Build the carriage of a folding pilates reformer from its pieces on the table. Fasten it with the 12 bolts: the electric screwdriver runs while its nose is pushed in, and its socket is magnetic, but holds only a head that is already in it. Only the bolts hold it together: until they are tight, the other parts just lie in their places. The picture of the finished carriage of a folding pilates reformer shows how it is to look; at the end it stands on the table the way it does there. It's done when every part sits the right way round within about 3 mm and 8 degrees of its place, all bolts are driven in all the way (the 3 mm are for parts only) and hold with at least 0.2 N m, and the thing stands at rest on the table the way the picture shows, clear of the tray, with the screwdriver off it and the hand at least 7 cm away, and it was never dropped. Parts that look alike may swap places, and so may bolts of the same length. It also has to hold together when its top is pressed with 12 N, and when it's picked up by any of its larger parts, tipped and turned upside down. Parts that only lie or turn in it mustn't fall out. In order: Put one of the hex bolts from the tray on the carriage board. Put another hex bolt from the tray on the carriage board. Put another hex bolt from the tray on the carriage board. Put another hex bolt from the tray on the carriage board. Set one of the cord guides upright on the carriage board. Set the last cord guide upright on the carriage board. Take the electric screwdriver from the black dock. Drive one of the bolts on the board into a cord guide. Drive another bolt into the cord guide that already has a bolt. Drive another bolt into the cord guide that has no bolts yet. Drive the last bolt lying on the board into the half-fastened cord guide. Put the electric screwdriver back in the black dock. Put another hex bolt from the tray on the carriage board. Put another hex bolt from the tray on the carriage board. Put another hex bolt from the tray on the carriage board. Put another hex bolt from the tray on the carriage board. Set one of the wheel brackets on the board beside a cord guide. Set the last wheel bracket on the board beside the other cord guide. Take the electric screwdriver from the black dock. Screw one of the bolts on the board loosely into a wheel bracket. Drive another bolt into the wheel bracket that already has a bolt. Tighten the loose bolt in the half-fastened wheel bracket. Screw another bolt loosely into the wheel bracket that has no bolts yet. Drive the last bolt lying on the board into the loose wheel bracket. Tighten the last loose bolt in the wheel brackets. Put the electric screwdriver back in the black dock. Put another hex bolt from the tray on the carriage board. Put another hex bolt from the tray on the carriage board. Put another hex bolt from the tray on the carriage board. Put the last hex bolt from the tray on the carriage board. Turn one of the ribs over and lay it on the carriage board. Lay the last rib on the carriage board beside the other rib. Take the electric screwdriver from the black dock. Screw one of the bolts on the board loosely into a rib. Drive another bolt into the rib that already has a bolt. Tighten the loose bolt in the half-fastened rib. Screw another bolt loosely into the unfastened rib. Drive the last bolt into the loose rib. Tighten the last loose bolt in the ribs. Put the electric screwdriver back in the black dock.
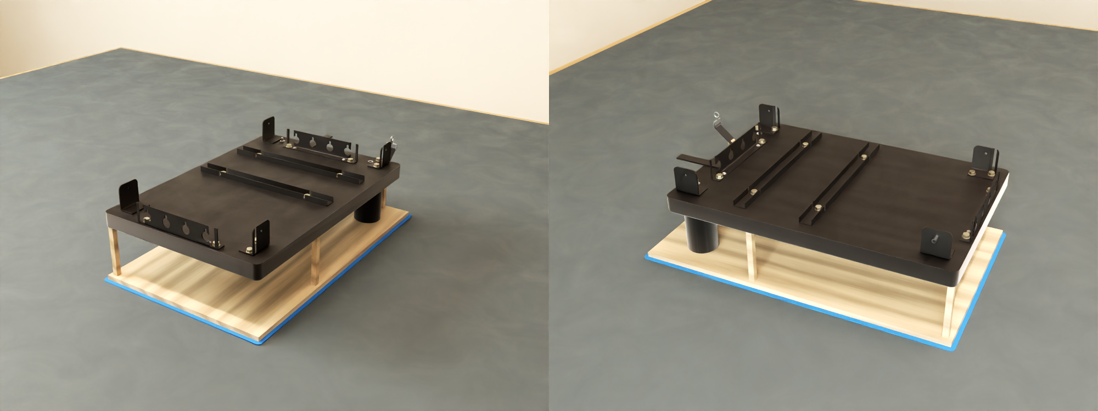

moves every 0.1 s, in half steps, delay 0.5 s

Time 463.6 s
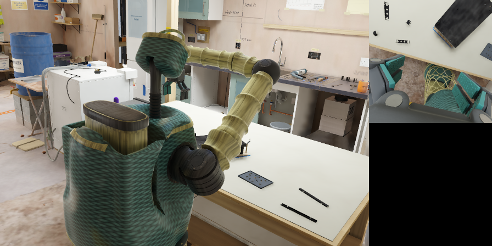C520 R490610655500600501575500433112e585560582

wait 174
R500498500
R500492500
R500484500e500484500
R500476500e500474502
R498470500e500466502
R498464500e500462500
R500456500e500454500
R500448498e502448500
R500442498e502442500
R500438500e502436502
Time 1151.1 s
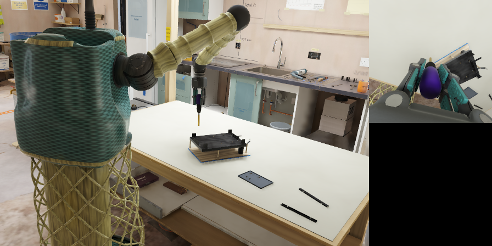C520 R530635723503598482587488451032e562510639

R572504477496512498500e512510478
R550506485496508498500
R526504494498504498500
R508500498
hold
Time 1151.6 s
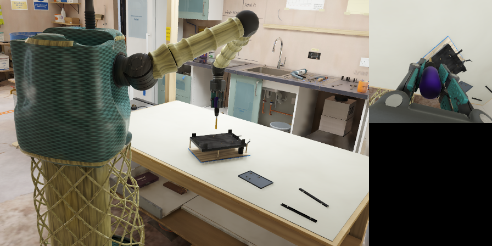C520 R556636715501598478578485440032e569515626

R498496500
hold
hold
hold
hold
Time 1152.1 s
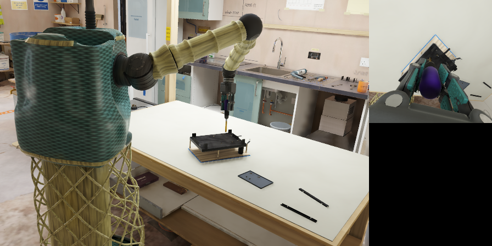C520 R566638712501597476575484436032e570517624

hold
hold
hold
hold
hold
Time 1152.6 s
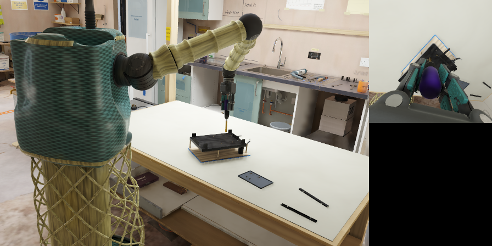C520 R566638712501597476575484436032e570517624

hold
R492500496500500498500
R484502492500500496500
R476506488502500492500
R472508486502500490500
R476508488
R486506494500500498500
R494506498500500498500
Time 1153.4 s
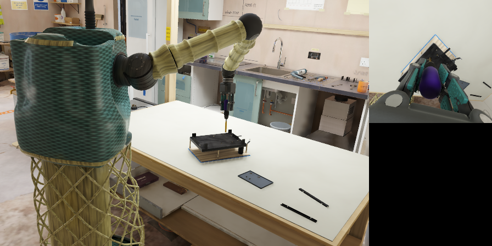C520 R564638711502597476575483436032e570516625

hold
hold
hold
hold
hold
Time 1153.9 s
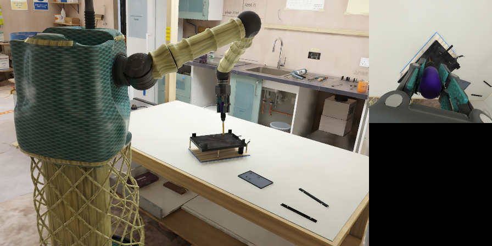C520 R560641709507597477574479436032e569514626

hold
hold
hold
hold
hold
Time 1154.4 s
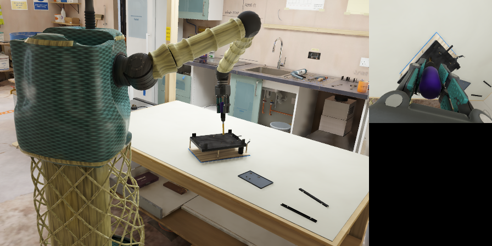C520 R560641709508597477574479436032e569514626

hold
hold
R498498500
R498500500
R498502500
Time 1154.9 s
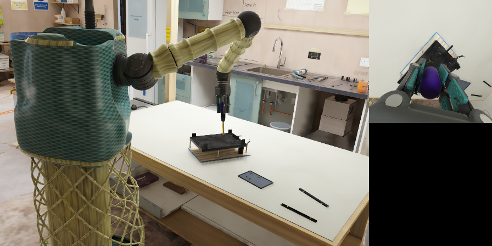C520 R560641709507597477574479436032e569514626

hold
R498500498500502500500
R498500500500510500500
R496502504498516496500
R492506514490522492500
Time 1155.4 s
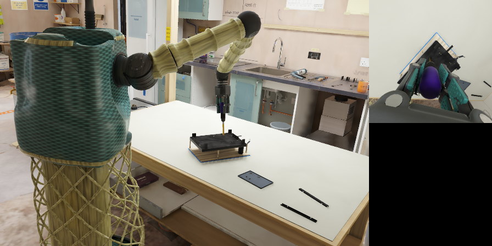C520 R560642709508597477574479436032e569514626

R488508524484526488500
R488512528482526486500
R488512528482526484500
R490512522486528482500
R494510518490518486500
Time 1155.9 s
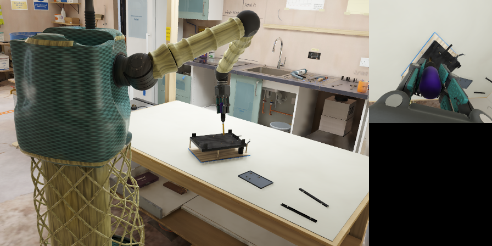C520 R559642710509596474565474429032e566513632

R496504510494494500500
R500502502496474512500
R500500498498466518500
R500498500498466518500
R500498502496466518500
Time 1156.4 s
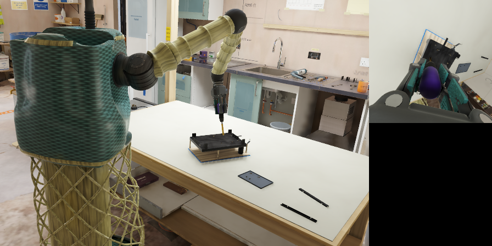C520 R557645717514588455542454422032e556513654

R500500502496466516500
R498500500498466516500
R500498500498466516500
R500500500498466518500
R500500500496468518500
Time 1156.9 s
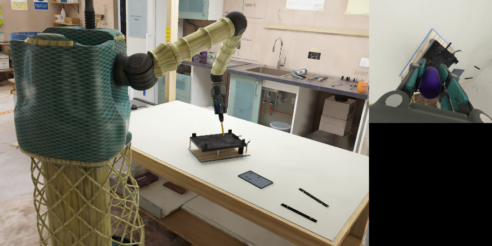C520 R557645717514588455569459441032e559516653

R500500500496468516500
R498500500500476510500
R498498498504502498500
R500498498506524488500
R500500498506530484500
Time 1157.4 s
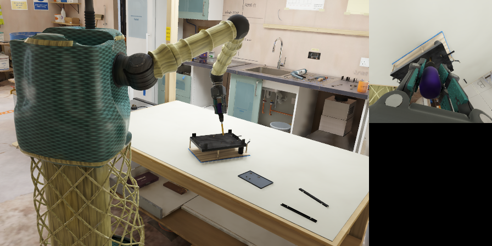C520 R557645717513588454590470468032e561520650

R500498498506532484500
R500498494510532484500
R502494490512532486500
R504492484516530488500
R506490478520528492500
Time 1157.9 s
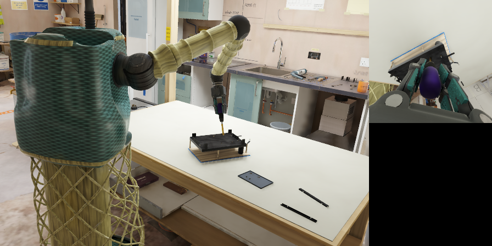C520 R557645717514588455587468463032e561519650

R508490476520524496500
R508492476518516500500
R508494478516500504500
R506494478514486508500
R508494478514480510500
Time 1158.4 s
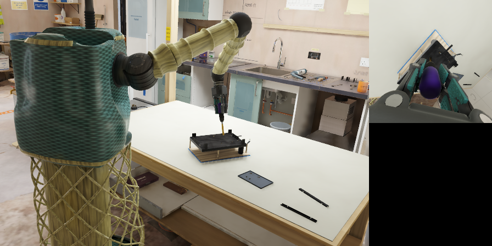C520 R558644714512592463568466435032e564516641

R506496482512482508500
R502498490506490504500
hold
hold
R498500500500498500500
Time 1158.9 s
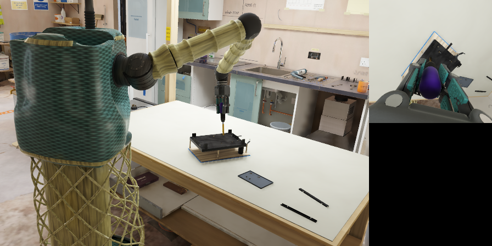C520 R560642708507598479571480432032e571517621

hold
hold
Re537588456
hold
hold
